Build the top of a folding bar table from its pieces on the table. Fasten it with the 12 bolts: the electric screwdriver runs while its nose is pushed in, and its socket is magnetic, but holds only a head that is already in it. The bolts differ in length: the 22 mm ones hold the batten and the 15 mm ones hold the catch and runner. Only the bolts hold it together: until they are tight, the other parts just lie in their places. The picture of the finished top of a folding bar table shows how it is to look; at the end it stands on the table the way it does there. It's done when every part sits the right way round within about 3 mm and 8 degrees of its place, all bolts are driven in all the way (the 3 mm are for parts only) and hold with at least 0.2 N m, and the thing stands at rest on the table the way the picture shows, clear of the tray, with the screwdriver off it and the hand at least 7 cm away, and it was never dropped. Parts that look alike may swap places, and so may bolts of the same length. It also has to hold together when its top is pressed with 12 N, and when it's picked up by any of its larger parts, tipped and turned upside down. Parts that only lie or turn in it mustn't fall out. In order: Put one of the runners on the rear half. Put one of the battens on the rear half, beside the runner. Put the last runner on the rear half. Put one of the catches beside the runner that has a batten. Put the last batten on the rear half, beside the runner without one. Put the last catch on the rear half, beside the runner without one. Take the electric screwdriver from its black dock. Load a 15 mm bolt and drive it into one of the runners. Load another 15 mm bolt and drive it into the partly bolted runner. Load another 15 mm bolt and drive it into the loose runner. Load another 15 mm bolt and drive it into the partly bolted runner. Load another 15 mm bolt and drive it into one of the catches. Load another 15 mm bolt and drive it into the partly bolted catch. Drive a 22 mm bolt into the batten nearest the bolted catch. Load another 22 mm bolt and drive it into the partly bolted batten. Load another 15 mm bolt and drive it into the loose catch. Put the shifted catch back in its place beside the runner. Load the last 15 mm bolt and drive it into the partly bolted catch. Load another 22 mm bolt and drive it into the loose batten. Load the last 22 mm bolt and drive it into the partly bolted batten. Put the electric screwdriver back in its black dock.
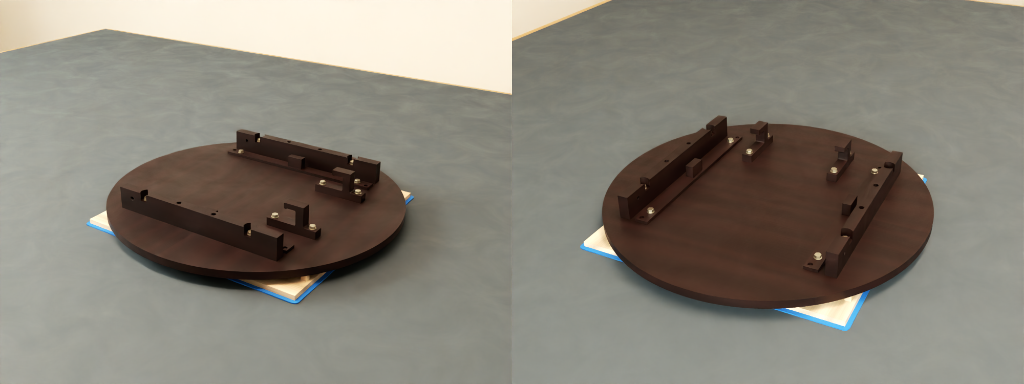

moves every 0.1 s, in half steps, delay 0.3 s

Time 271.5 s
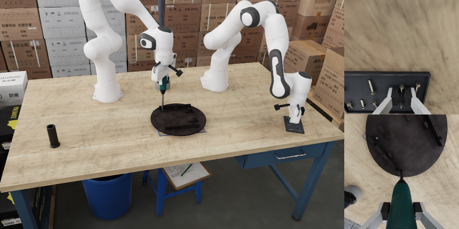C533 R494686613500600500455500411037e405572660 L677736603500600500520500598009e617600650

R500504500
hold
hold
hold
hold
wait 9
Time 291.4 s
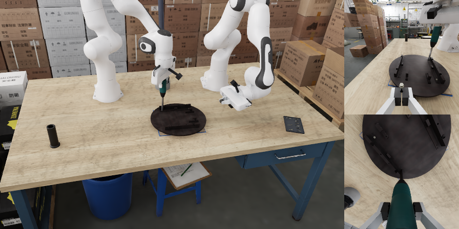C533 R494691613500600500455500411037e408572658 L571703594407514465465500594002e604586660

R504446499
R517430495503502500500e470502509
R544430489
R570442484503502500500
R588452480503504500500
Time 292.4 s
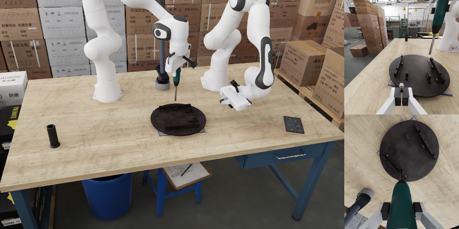C533 R514670608499600503452502412037e413572655 L571703594407514465465500594002e604586660

R594458475
R591452475
R593448476499500499500
R593448476
R596446476496498498500
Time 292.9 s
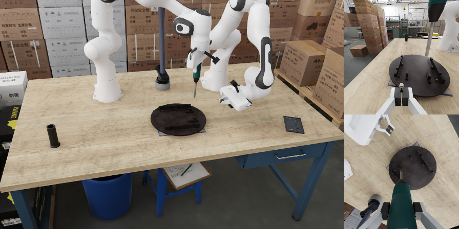C533 R539659601500600504452503412037e431576645 L571703594407514465465500594002e604586660

R593450476496498498500
R587466482496496498500
R570488487
R543510496
R520520498499500499500
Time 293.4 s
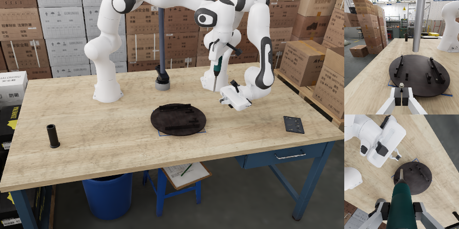C533 R563647595500600502453501412037e449585637 L571703594407514465465500594002e604586660

R506518500
R500510500 L500500500
hold
R500498500
hold
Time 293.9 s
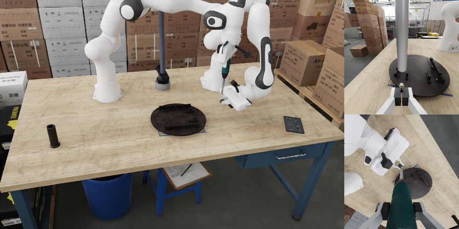C533 R571650594500600501454500411037e458592634 L571703594407514465465500594002e604586660

hold
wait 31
R500502500
R500514500
R501524499
R501528499
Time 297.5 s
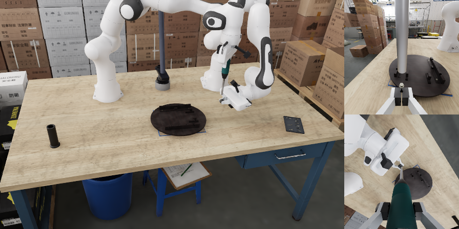C533 R571650594500600500454500411037e458592634 L571703594407514465465500594002e604586660

R500524500
R500516500
R499510499
R499502499500502500500
R499502499500508500500
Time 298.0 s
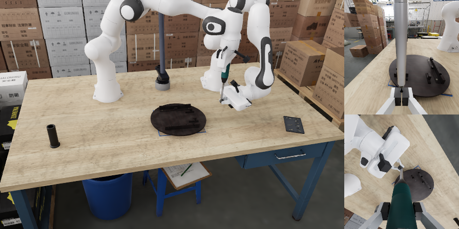C533 R572656594500600500454500411037e459593634 L571703594407514465465500594002e604586660

R499502501500516500500 L500498500
R499502501500524500500
R500502503500532500500
R501502501500540500500
R501502501500546500500
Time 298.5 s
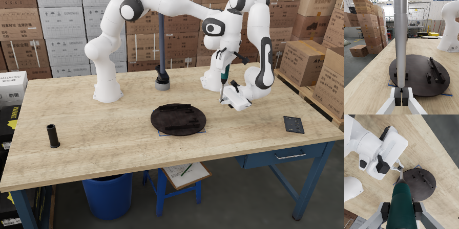C533 R571657594500600501447501415037e459593634 L571703594407514465465500594002e604586660

R500502500500550500500
R499502499500552500500
R499502499500552500500
R500502500500550500500
R499502499500550500500
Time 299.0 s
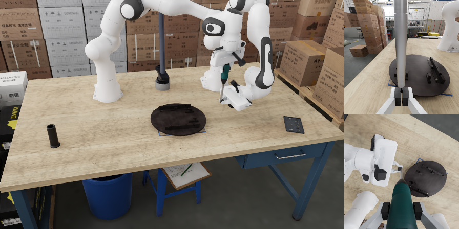C533 R571657594500600500417500444037e459593635 L571703594407514465465500594002e604586660

R500500500500550500500e504500513
R500500500500552500500
R501500501500552500500
R500498500500550500500
R500498500500550500500
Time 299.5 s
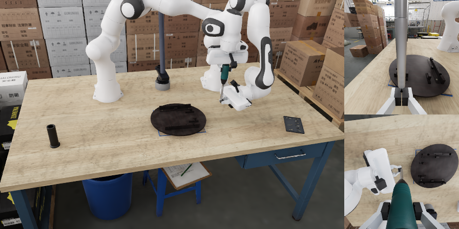C533 R571658594500600501401500488037e459592637 L571703594407514465465500594001e604586660

R499498499500540500500
R499500499500512500500
R500500500499488501500
R500502500
R500502497500498500500
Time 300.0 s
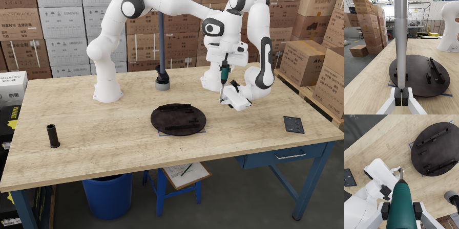C533 R571658594501600501404500529037e460592638 L571703594407514465465500594001e604586660

R499502499500504500500
R500500500500506500500
hold
hold
hold
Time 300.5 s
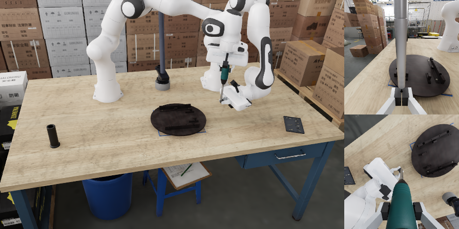C533 R571658594501600501403500525037e460593638 L571703594407514465465500594001e604586660

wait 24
R500498500
R500494500
hold
hold
R500498500500498500500
R499498499500496500500
R499500499500490500500
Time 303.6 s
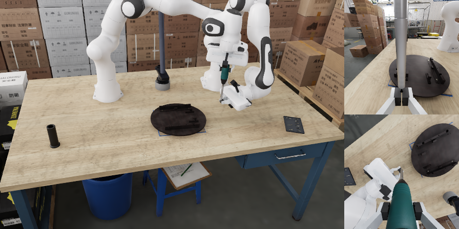C533 R571658594500600501404500526037e460593638 L571703594407514465465500594002e604586660

R497498500500482500500
R500498503500472500500
R503498503499464501500
R504498502501458501500
R501498499501452499500
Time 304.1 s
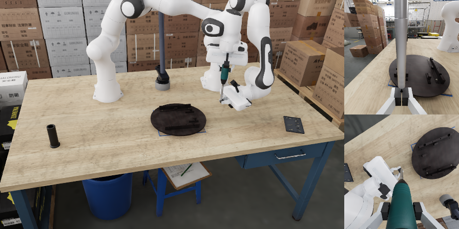C533 R571658594501600501401501516037e460592638 L571703594407514465465500594001e604586660

R499498499501450499500
R500500500500450500500
R500500500500450500500
R500500500500448500500
R500500500501448499500
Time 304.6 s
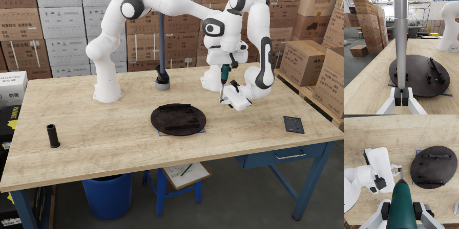C533 R571658594500600501402501479037e460593636 L571703594407514465465500594002e604586660

R500500500501450499500
R500500500500450500500
R499500501500450500500
R499498501500450500500
R500498500500450500500
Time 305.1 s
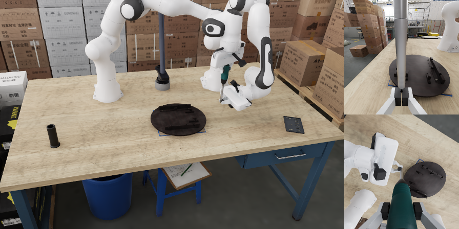C533 R571658594500600501426501433037e459593635 L571703594407514465465500594001e604586660

R500500500
R500500500501500499500
R499502499500512500500
hold
R499502501500500500500
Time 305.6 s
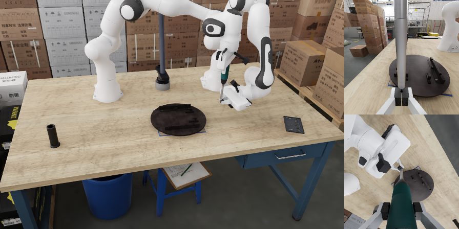C533 R571658594500600501455501411037e459593634 L571703594407514465465500594001e604586660

R499500501500494500500
R500500500
hold
hold
hold
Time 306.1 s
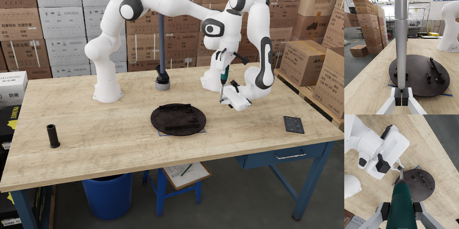C533 R571658594501600501453501412037e458592634 L571703594407514465465500594001e604586660

hold
hold
hold
hold
hold
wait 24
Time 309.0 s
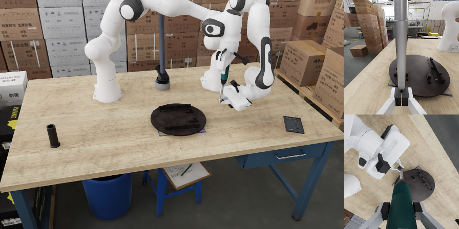C533 R571658594501600501453501412037e458593634 L571703594407514465465500594001e604586660

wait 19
L500500500500500500514
L500500500500500500509
hold
hold
R500496500500498500500 L506500503499500499500
L520498509497500497500
R496500498 L538496514492504491500
R486508491 L555498517478510479500
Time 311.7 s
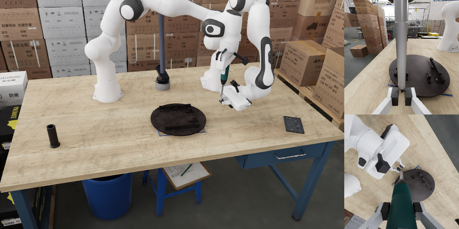C533 R571658594500600501453501411037e459593634 L571703594407514465465500594010e604586660

R471518483 L566502515464518468500
R451530474 L572506509456524462500
R436538470 L575506501455526460500
R423536465 L575508498455528460500
R415534462 L574508494453532462500
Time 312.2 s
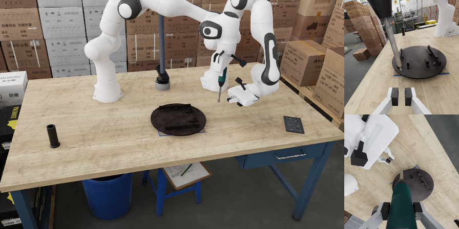C533 R567661592500600501454501411037e457591634 L584703598408524470475524594010e605585663

R408534460499500501500 L574510494455534463500
R413540466 L574510491456536465500
R439546475 L571510491457538466500
R464552485 L568512488459538468500
R485550492 L567510487459540468500
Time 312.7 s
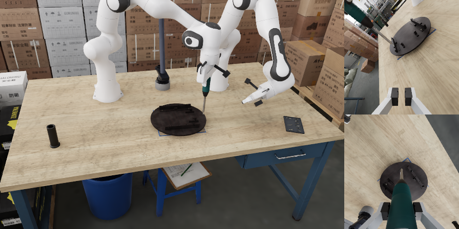C533 R546671582500600500454500411037e445584635 L603705597413545480515564576010e607585665

R496540498 L564510487460542469500
R500524503 L564508489460544472500
R500512503 L564508492463546472500
L567508492463546472500
R500500500 L567510492464548473500
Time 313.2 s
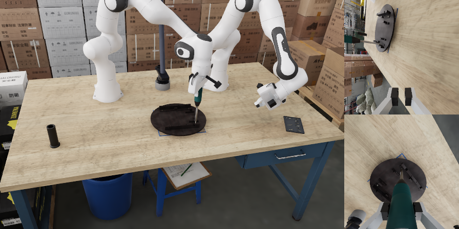C533 R539684579500600500454500411037e444583633 L621707594423563491557575533010e610587663

L568510491467550473500
L568508488467550473500
L567512487470552474500
L567512487471552472500
L566510485473554474500
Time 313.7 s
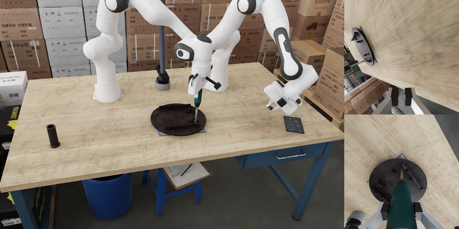C533 R539685579500600500454500411037e444584633 L639709592438578498577560478010e613589661

L568510488474556475500
L567514487477556475500
L567518487478556474500
L568522488480556472500
L567526492483558473500
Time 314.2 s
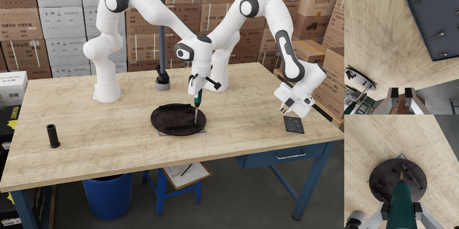C533 R539685579500600500454500411037e444584633 L657712588458591503563532429010e616592659

L564534495484558471500
L557546496487558471500
L547560497490556471500
L533564497491550473500e511530473
L516558499494534481500
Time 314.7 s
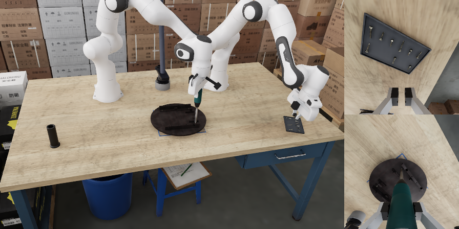C533 R539685579500600500454500411037e444584633 L674719586482598503521506402010e620597656

L501542499496518490500
L497524500499506496500
L496512498
hold
hold
